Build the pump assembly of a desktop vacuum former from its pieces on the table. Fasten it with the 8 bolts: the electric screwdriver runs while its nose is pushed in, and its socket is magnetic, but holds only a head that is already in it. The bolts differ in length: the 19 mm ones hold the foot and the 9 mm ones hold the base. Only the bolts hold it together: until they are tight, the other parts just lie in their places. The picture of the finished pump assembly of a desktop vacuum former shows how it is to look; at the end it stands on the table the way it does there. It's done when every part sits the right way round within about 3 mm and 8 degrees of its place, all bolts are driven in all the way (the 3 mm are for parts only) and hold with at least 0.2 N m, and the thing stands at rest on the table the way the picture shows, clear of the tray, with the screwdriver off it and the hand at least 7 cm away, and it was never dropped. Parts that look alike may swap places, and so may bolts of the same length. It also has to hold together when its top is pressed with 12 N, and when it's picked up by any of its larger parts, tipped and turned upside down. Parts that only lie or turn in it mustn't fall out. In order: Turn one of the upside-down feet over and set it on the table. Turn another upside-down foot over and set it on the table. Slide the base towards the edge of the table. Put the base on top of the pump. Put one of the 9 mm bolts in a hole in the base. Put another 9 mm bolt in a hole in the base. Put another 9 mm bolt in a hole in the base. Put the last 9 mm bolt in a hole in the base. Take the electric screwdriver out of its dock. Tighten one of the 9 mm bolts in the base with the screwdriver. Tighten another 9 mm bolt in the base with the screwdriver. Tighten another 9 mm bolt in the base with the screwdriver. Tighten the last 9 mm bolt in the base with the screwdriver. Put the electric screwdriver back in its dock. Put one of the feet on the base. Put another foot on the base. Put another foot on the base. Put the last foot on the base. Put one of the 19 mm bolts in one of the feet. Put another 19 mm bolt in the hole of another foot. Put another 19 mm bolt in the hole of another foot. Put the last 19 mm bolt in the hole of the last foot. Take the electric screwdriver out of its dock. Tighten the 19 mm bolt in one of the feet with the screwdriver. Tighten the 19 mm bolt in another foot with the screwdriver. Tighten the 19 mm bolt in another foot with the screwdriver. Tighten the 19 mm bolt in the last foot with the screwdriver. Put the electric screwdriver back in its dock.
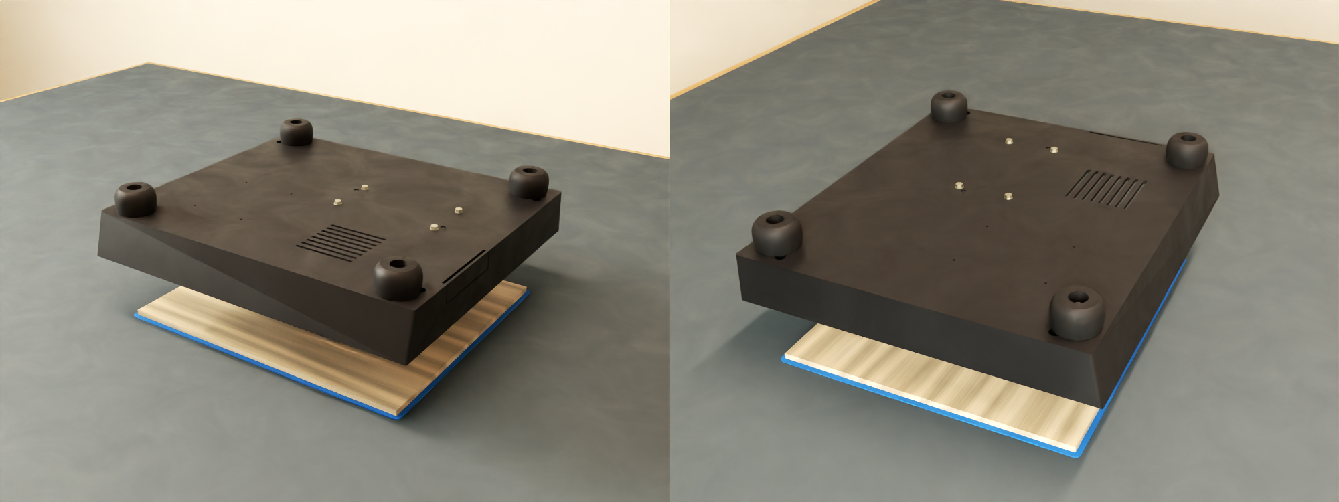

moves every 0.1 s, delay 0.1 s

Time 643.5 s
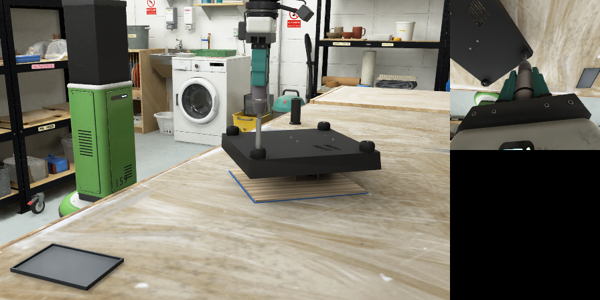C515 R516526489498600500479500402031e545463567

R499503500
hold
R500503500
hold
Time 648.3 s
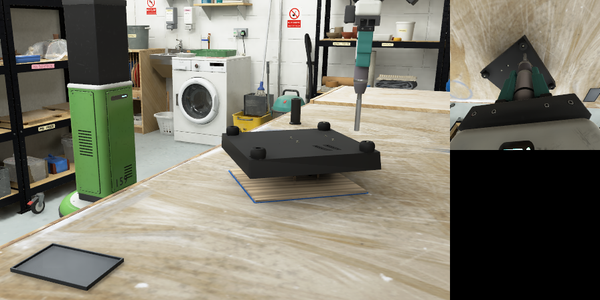C515 R574519505498600500479500402031e559455586

hold
R500499500
hold
hold
hold
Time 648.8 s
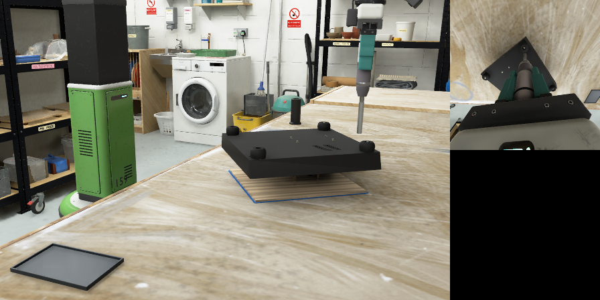C515 R575520505499600500479500402031e559456586

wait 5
R501499500
R506501499
R511504498
R512507498
R509507498
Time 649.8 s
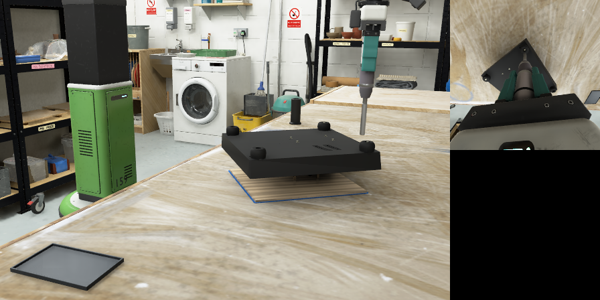C515 R578521505498600500479500402031e558456584

R505505499
R502502499
R500501500
R499501500
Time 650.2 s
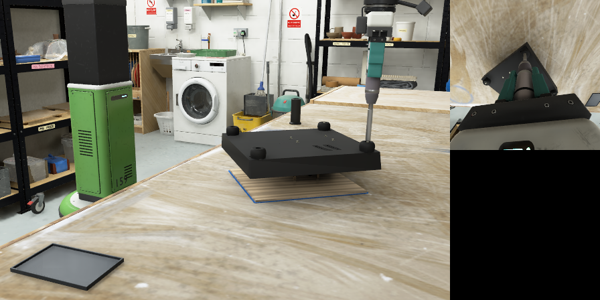C515 R580524504499600500479500402031e558457583

hold
hold
hold
hold
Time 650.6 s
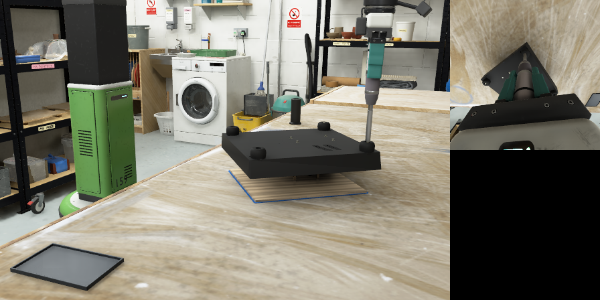C515 R580524504499600500479500402031e558457583

hold
hold
R500500501
R501501501
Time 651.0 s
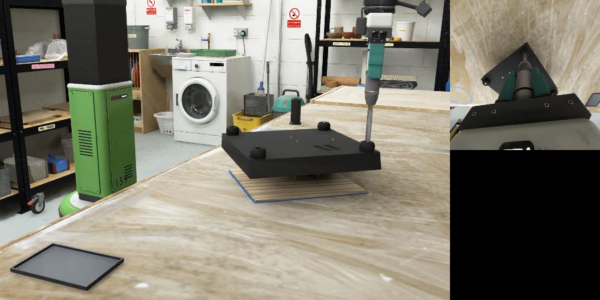C515 R580524504499600500479500402031e558457583

R501502502
R500503502
hold
R499503501
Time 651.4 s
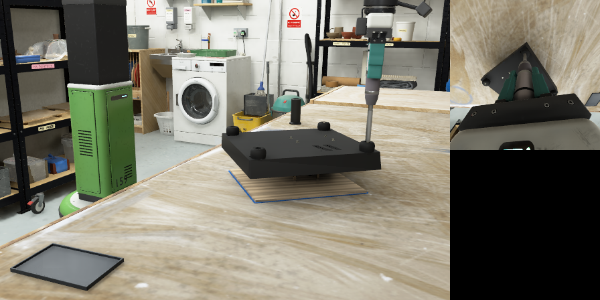C515 R580524505498600499479499402031e558458584

R500504500
R500504500
R500504500
R501504501
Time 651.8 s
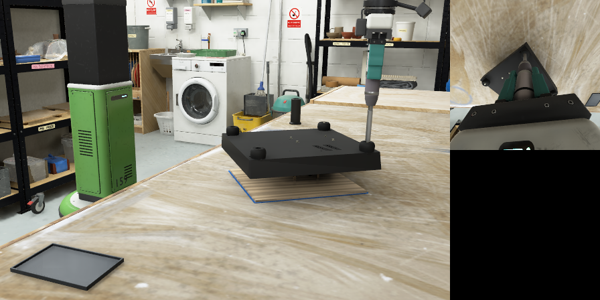C515 R580524504498600499479499402031e558458584

R501504502
hold
R500503502
R499503501
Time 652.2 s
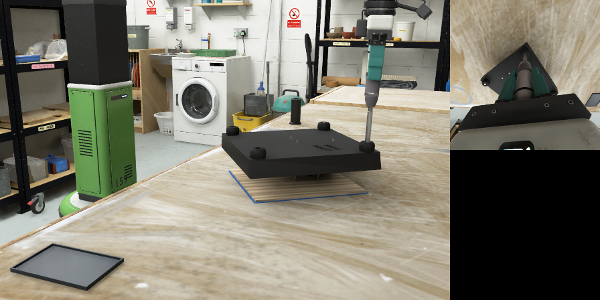C515 R580525505498600500479499402031e558458584

hold
R499503500
hold
R500503500
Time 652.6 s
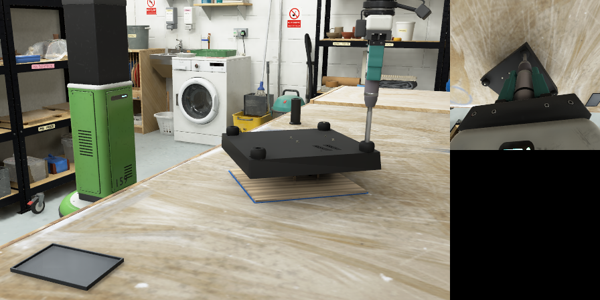C515 R579525504498600500479499402031e558458584

hold
R501503500
R501503501
hold
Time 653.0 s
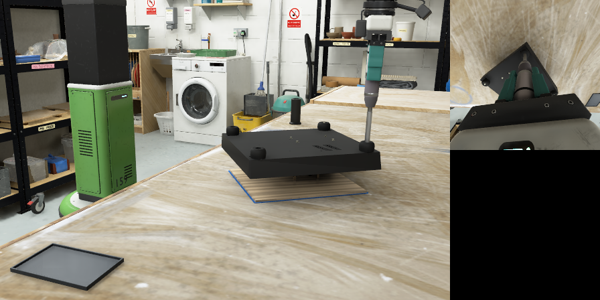C515 R579525504498600500479500402031e557458583

hold
R500503501
hold
R500503500
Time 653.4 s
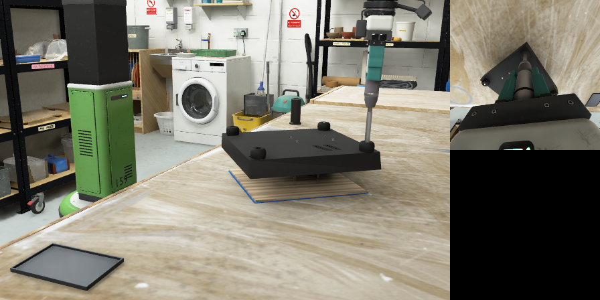C515 R579525505498600500479499402031e558458584

hold
R500503500
hold
R501503500
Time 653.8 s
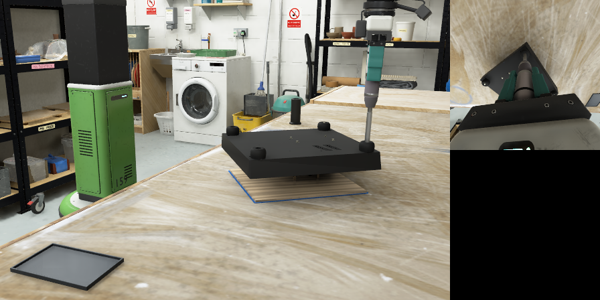C515 R579525504498600500479500402031e557458583

hold
hold
R500504501
hold
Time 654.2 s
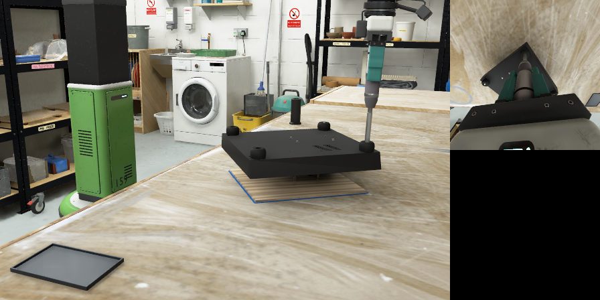C515 R580525504498600500479500402031e557458583

hold
hold
R500504500
hold
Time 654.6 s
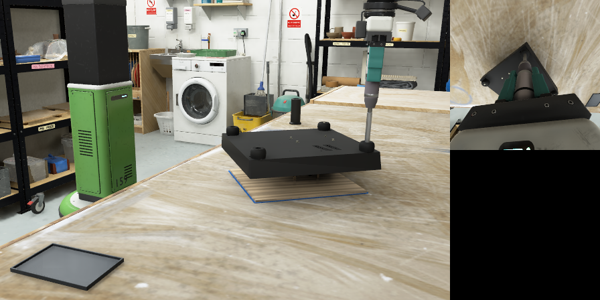C515 R579526504498600500479500402031e557459583

hold
hold
hold
hold
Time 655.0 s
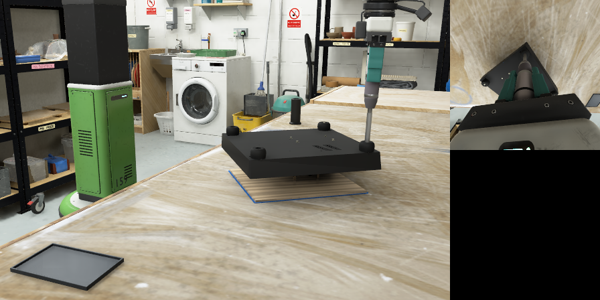C515 R579526504498600500479500402031e557459583

hold
R500504501
hold
hold
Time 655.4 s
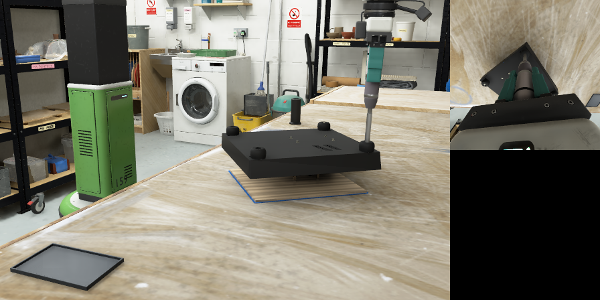C515 R579526504498600500479500402031e557459583

hold
hold
hold
hold
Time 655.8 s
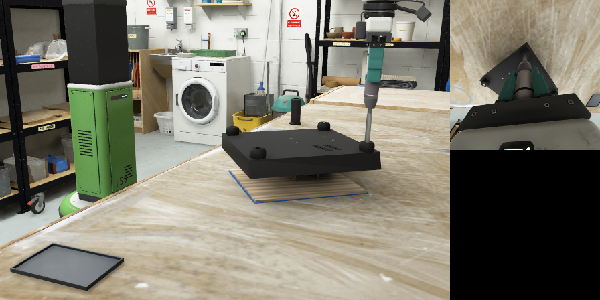C515 R579526504498600500479500402031e557459583

hold
hold
hold
R500504501
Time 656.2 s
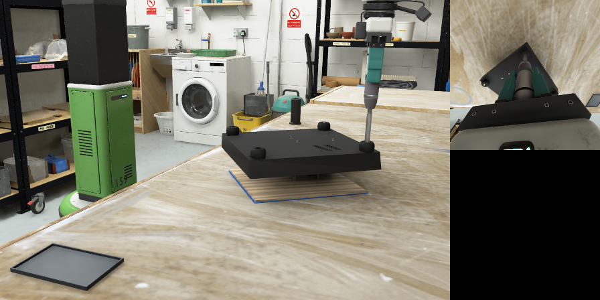C515 R579526504498600500479500402031e557459583

hold
hold
hold
hold
